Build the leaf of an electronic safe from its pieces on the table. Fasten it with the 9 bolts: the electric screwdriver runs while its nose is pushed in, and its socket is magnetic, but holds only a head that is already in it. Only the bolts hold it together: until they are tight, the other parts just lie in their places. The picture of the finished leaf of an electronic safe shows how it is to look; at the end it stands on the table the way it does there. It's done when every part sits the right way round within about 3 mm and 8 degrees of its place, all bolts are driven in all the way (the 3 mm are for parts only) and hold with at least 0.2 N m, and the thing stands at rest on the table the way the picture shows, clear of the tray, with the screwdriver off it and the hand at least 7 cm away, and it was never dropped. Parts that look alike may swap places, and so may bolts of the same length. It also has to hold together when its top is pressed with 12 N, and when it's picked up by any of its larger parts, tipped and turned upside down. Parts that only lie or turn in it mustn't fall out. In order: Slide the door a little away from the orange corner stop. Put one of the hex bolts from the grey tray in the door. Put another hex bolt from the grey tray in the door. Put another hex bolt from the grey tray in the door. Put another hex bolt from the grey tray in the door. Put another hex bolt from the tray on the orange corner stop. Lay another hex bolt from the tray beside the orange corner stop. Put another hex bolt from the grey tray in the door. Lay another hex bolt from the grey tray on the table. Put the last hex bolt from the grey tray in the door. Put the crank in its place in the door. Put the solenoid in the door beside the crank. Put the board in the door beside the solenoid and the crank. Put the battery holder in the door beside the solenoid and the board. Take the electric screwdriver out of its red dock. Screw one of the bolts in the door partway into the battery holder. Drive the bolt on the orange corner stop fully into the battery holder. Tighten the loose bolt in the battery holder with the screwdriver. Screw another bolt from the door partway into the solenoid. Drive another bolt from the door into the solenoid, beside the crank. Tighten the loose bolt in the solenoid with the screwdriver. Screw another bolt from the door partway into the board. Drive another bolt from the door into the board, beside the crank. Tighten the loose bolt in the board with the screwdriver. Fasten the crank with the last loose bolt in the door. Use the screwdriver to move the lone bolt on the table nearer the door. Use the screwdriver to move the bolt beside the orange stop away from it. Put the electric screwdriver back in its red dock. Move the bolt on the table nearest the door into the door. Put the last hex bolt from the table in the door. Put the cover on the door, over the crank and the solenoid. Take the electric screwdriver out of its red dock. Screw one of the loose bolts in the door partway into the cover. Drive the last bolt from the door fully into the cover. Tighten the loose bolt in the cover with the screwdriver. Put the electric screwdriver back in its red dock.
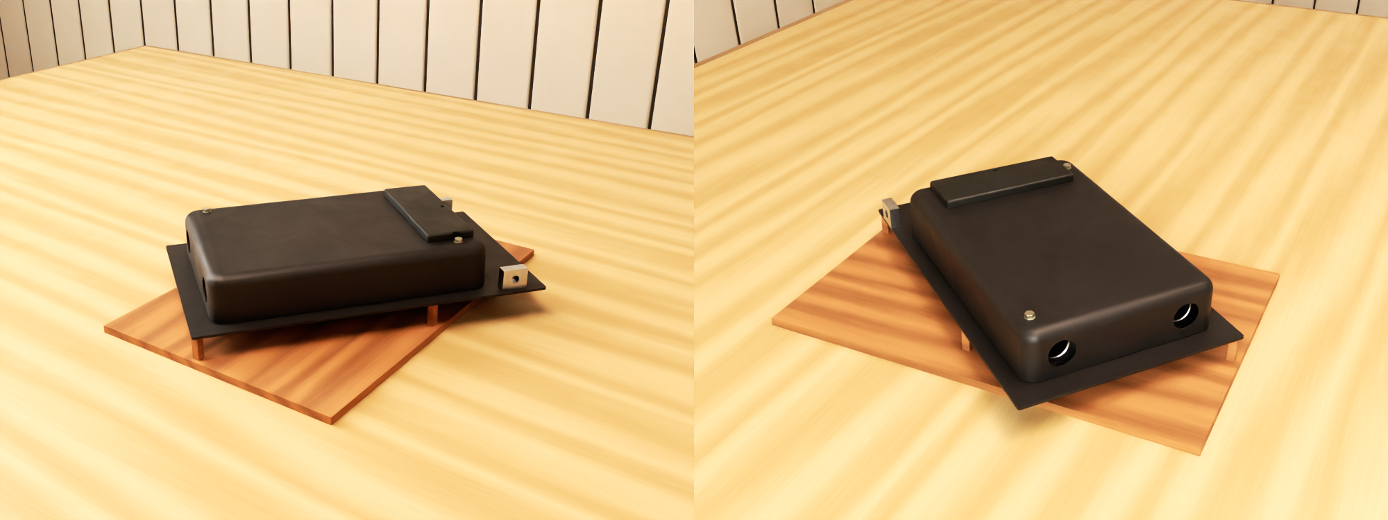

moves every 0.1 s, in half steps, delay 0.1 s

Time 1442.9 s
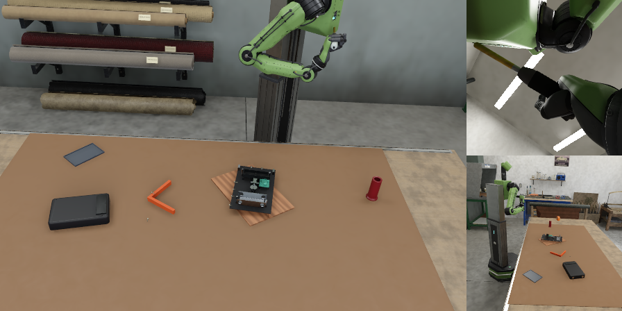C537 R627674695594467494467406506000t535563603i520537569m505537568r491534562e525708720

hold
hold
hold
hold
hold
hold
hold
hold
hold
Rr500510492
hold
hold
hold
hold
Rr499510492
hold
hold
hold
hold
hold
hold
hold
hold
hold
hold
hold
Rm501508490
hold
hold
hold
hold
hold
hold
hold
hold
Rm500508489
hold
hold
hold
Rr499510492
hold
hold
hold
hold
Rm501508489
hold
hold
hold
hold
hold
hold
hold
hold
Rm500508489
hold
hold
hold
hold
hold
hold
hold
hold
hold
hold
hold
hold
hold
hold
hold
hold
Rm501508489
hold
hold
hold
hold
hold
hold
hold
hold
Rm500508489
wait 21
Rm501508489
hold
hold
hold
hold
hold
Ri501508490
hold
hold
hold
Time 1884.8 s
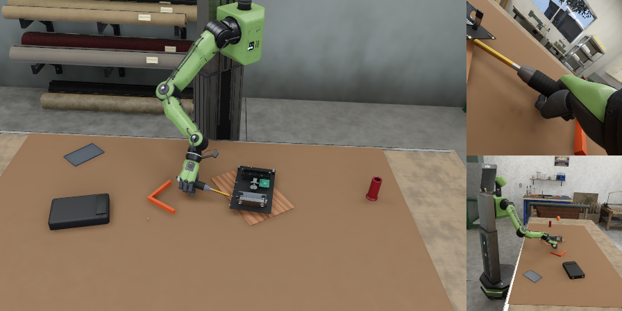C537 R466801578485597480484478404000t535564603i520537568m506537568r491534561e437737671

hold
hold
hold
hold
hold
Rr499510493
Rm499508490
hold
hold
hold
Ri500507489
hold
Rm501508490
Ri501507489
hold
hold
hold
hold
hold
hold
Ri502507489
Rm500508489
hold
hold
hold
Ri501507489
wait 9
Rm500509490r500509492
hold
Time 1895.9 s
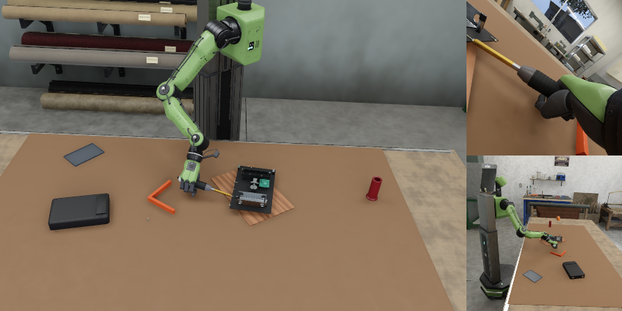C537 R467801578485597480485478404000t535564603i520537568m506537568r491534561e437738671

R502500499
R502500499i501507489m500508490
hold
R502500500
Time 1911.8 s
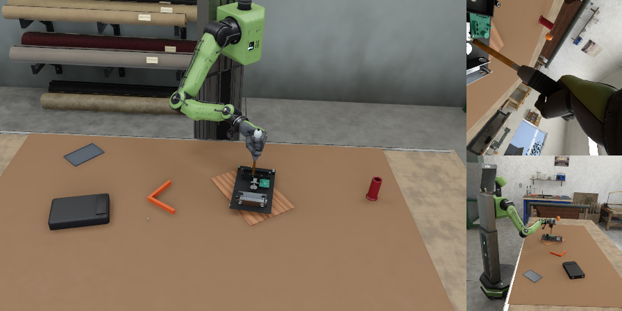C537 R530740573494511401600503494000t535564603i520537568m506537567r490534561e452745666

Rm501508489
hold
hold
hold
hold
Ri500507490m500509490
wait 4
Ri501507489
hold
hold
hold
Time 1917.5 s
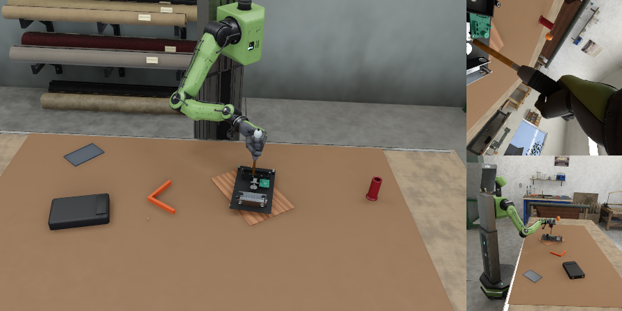C537 R530740573494511401600503494000t535564603i519537568m506537567r491534561e452745666

Ri501507489
Rm500509490
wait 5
Ri502507489
hold
hold
hold
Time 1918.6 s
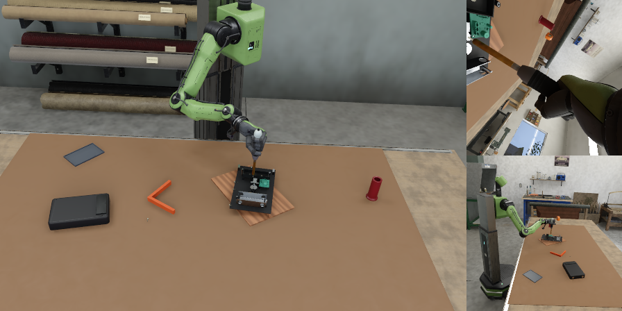C537 R530740573494511401600503494000t535564603i520537568m505537567r491534561e452745666

hold
hold
Rr498510493
hold
hold
hold
Ri501507489
hold
Rr500509493
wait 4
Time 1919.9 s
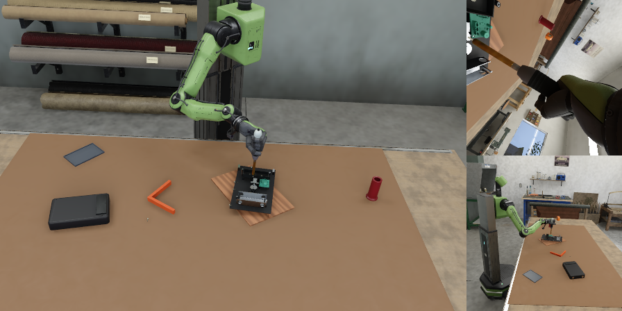C537 R530740573494511401600503494000t535564603i520537568m505537567r491534561e452745666

hold
hold
hold
hold
Rr499509492
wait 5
Rr499510493
hold
hold
hold
hold
Ri500507490
hold
hold
hold
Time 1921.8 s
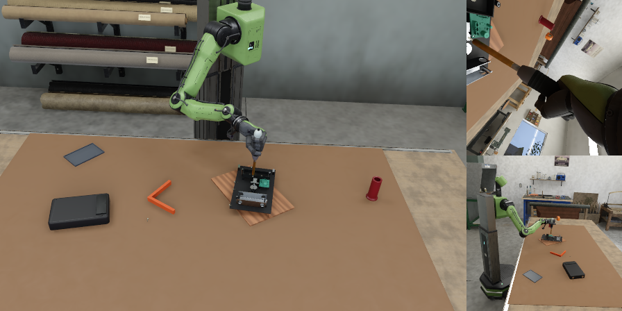C537 R530740573494511401600503494000t535564603i519537568m505537567r490534561e452745666

Ri501507490
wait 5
Ri502507489
hold
Rr500510493
hold
hold
hold
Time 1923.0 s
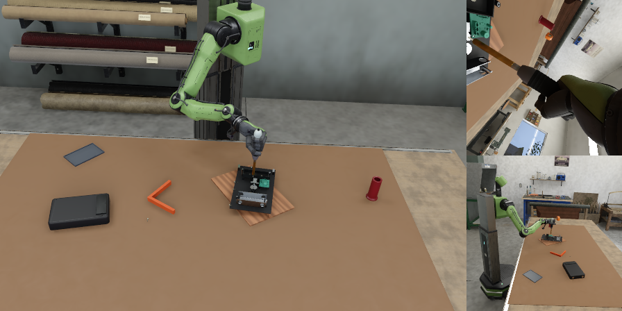C537 R530740573494511401600503494000t535564603i520537568m505537567r491534561e452745666

hold
hold
hold
Rr499509492
hold
hold
Ri501507489
hold
hold
Rr499510493
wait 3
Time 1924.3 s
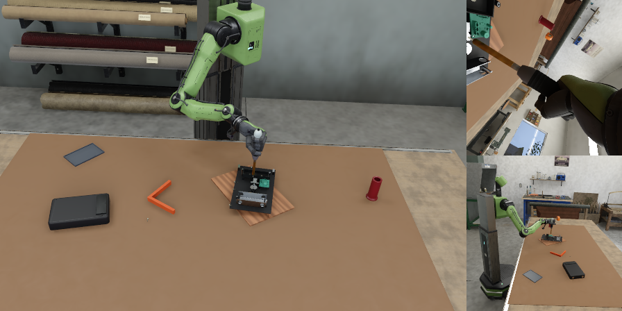C537 R530740573494511401600503494000t535564603i520537568m505537567r491534561e452745666

hold
hold
hold
hold
Ri500507490
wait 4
Ri501507489
hold
hold
hold
Rr498509493
Ri502507489
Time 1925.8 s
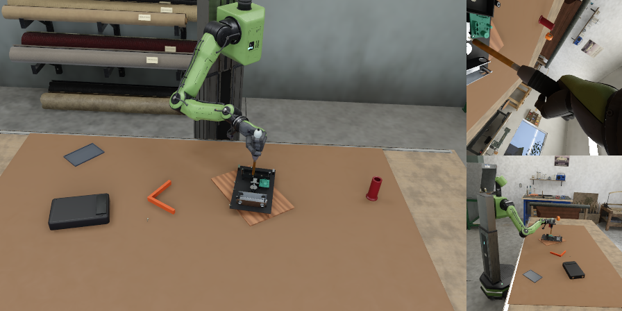C537 R530740573494511401600503494000t535564603i520537568m505537567r491534561e452745666

hold
hold
Rr500510493
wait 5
Rr499509492
Ri501507489
hold
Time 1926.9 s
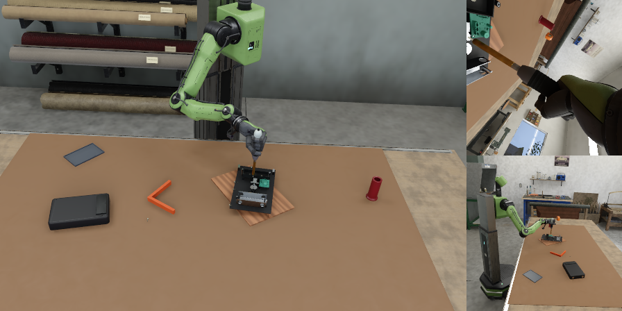C537 R530740573494511401600503494000t535564603i520537568m505537567r490534561e452745666

hold
hold
hold
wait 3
R499504504500498500500r499510493
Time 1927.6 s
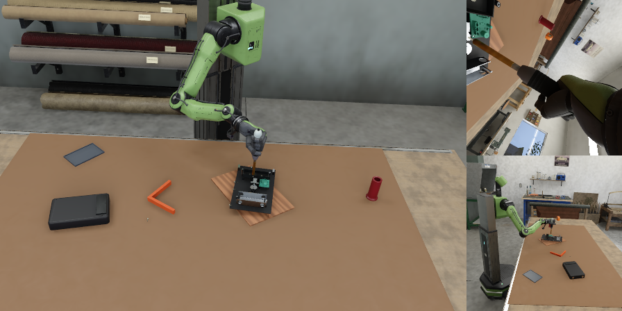C537 R530740573494511401600503494000t535564603i520537568m505537567r490534561e452745666

R501512506498492500500
R499518506499492498500
R497518503500494498500
R497516503
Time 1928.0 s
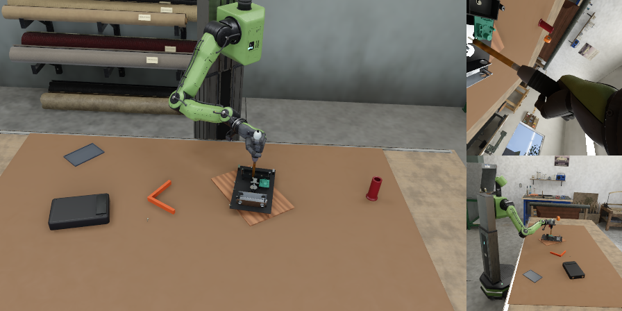C537 R530743574498509400600502498000t535564603i520537568m505537567r490534561e451745667

R499514504502498500500
R499510504
R499508504500498500500
R497506503
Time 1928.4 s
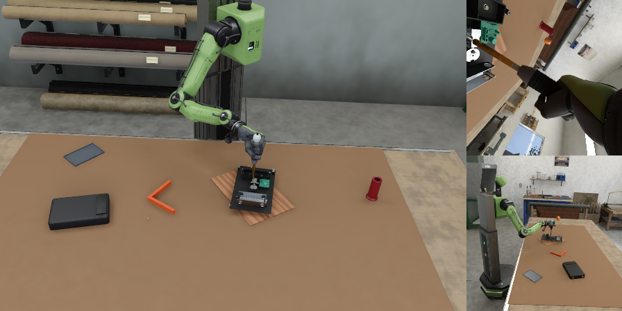C537 R530745574499509400600502499000t535564603i520537568m505537567r490534561e451746668

hold
R499498504502500500500
R499498504i500507489
hold
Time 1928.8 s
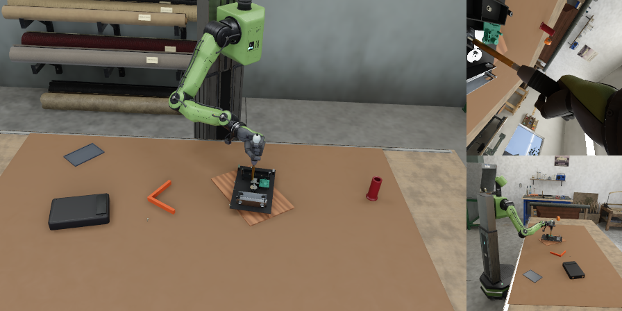C537 R530746574499509400600503499000t535564603i520537568m505537567r490534561e451746669

hold
hold
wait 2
Ri501507489
hold
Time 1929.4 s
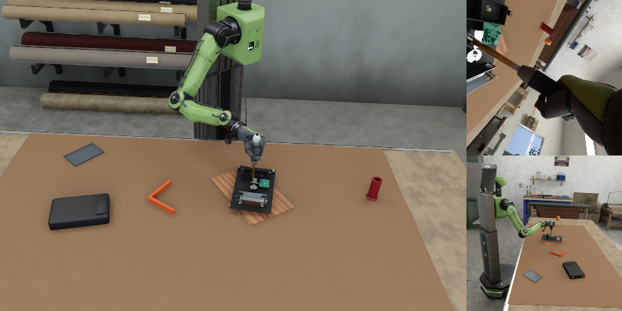C537 R530746574499509400600503499000t535564603i520537568m505537567r490534561e451746669

hold
hold
Ri502507490
hold
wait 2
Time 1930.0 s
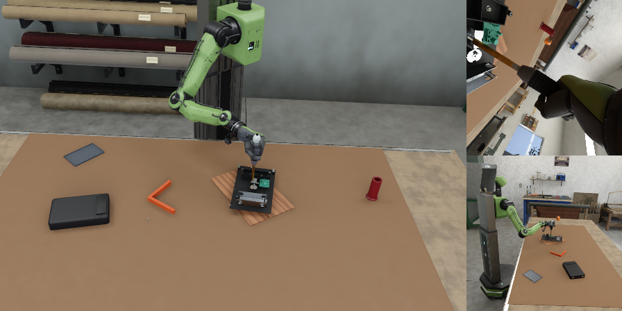C537 R530746574499509400600503499000t535564603i520537568m505537567r491534561e451746669

hold
Rr500510493
hold
Ri501507489
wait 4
Rr499509492
hold
hold
hold
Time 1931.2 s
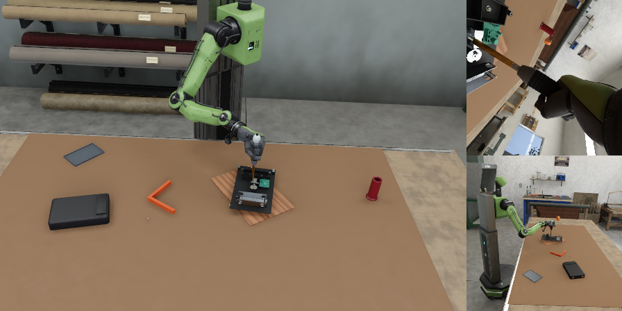C537 R530746574499509400600503499000t535564603i520537568m505537567r491534561e451746669

hold
hold
hold
hold
Rr499510493
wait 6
Ri500507489
hold
hold
Ri501507489
hold
hold
hold
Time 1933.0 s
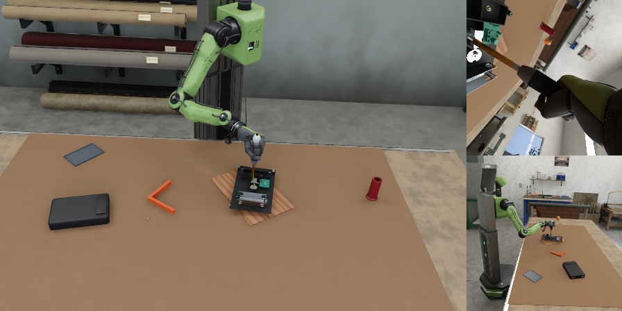C537 R530746574499509400600503499000t535564603i520537568m505537567r491534561e451746669

hold
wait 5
Ri502507489
hold
Rr498509492
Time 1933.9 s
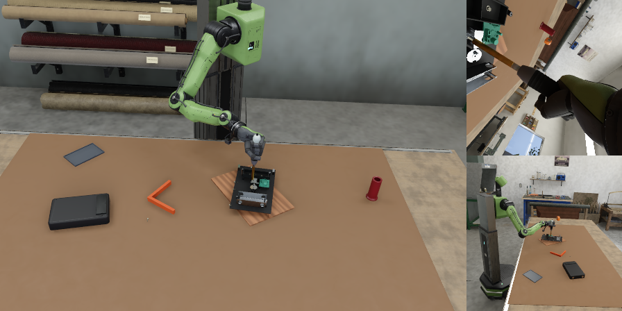C537 R530746574499509400600503499000t535564603i520537568m505537567r491534561e451746669

hold
hold
hold
Ri501507489
Rr500510493
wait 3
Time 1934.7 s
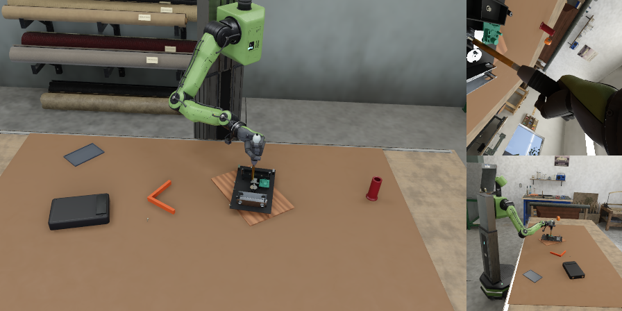C537 R530746574499509400600503499000t535564603i520537568m505537567r491534561e451746669

hold
hold
hold
hold
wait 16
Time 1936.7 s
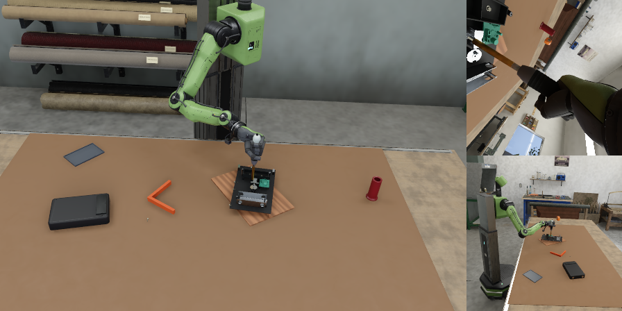C537 R530746574499509400600503499000t535564603i519537568m505537567r491534561e451746669

hold
hold
Ri500507489
hold
hold
hold
hold
Ri501507489
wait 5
Ri502507489
hold
hold
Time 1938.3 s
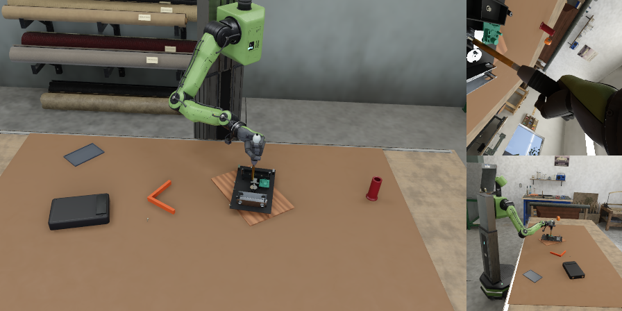C537 R530746574499509400600503499000t535564603i520537568m505537567r491534561e451746669

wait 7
Ri501507490
hold
hold
hold
hold
hold
hold
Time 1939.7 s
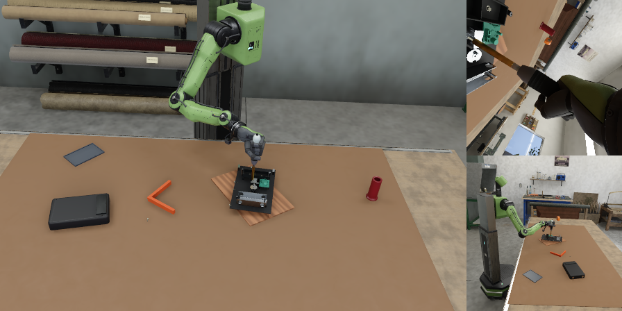C537 R530746574499509400600503499000t535564603i520537568m505537567r491534561e451746669

hold
hold
hold
hold
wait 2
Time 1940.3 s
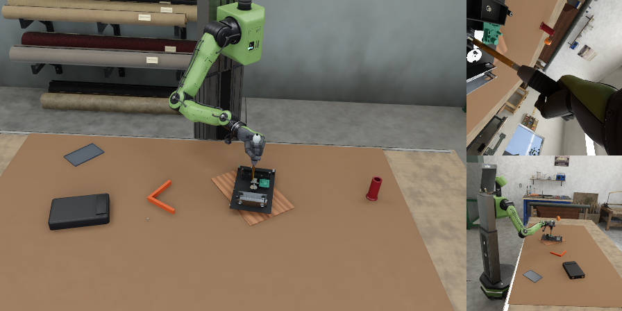C537 R530746574499509400600503499000t535564603i520537568m505537567r491534561e451746669

Ri500507489
hold
hold
hold
Ri501507489
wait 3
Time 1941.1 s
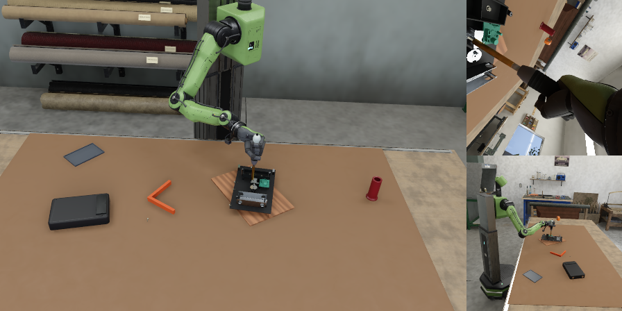C537 R530746574499509400600503499000t535564603i520537568m505537567r491534561e451746669

hold
hold
hold
Ri502507489
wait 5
R498500501
R497502503i501507489
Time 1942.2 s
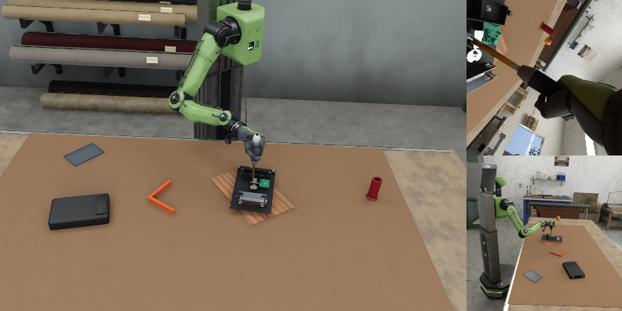C537 R530746574499509400600503499000t535564603i520537568m505537567r491534561e451746669

Rr499509493
hold
R500500502
hold
Rm501509490
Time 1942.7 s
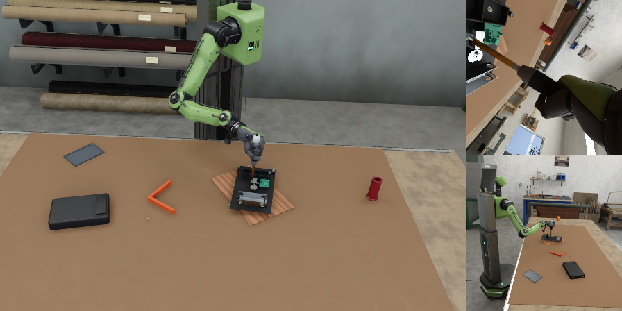C537 R530746574499509400600503500000t535564603i520537568m505537567r490534561e451746669

hold
hold
hold
hold
Rm500509490
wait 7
Rm499508490
Ri500507489
R497500503
hold
R499502504i501507489
hold
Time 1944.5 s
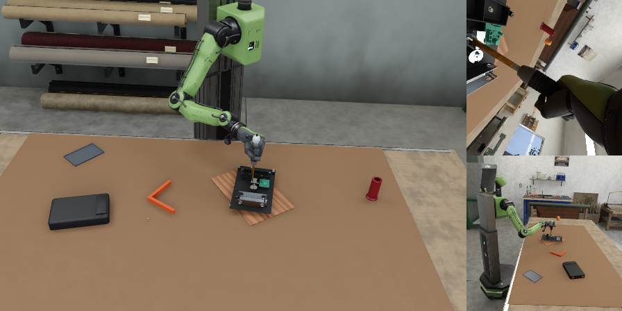C537 R530747574499509400600503500000t535564603i519537568m505537568r490534561e451746669

R499502504500498500500
Rm501509490
R498500501
hold
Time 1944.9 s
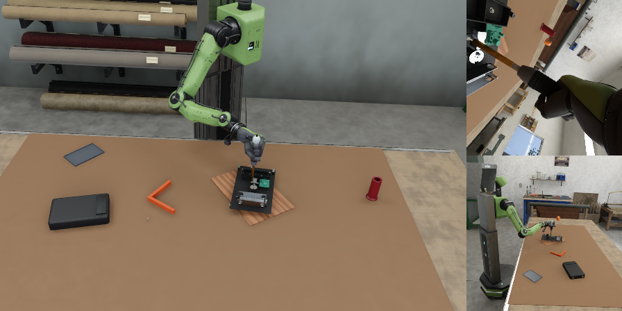C537 R530747574500509400600503500000t535564603i520537568m505537568r490534561e451746669

R500500502
hold
R499502504i502507489
hold
hold
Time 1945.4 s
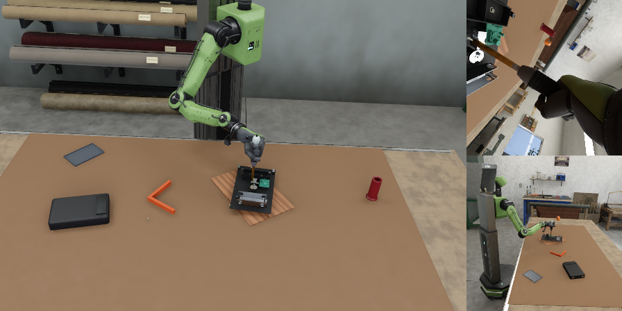C537 R530747574500508400600503500000t535564603i520537568m506537568r490534561e451746669

hold
hold
hold
Ri501507489
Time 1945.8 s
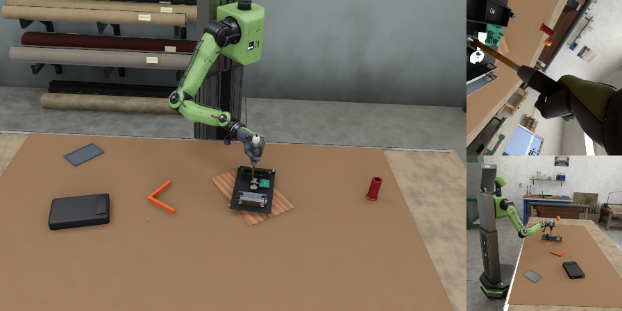C537 R530747574500509400600503500000t535564603i520537568m506537568r490534561e450746669

Rm500508489
hold
hold
hold
hold
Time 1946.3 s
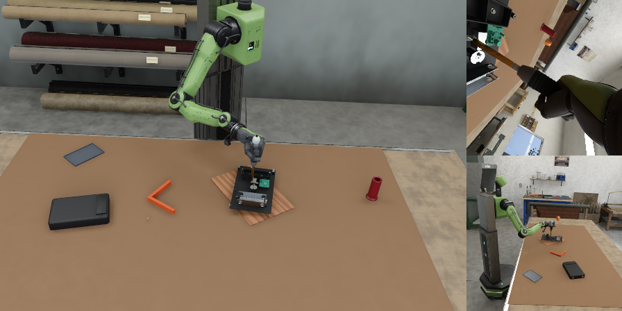C537 R530748574500509400600503500000t535564603i520537568m506537567r490534561e451746669

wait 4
Rm500509490
hold
hold
hold
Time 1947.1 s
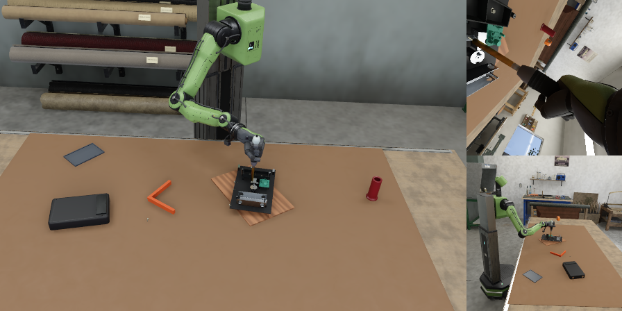C537 R530747574500509400600503500000t535564603i520537568m505537567r490534561e451746669

R500500502
R500502502
hold
R497502503
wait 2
